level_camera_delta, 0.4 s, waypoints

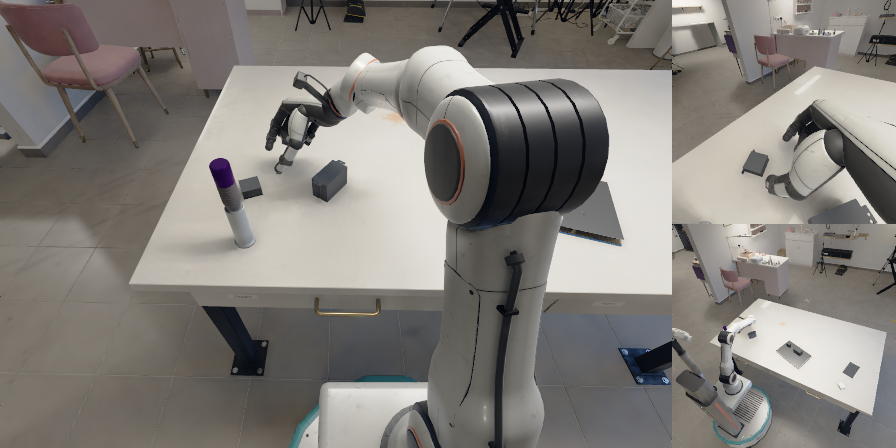R -146 497 633, -54 80 -26, -37 5 93, 48, tips 21 19 177, 21 115 178, 9 62 105, -14 57 94, -30 55 85. Base. Head 0 50. Camera 592, 0 77 64, 100 0 0

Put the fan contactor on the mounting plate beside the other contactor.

R500515497506501501499t500500500i500500500m501500500r500500499l500500500 B500500500
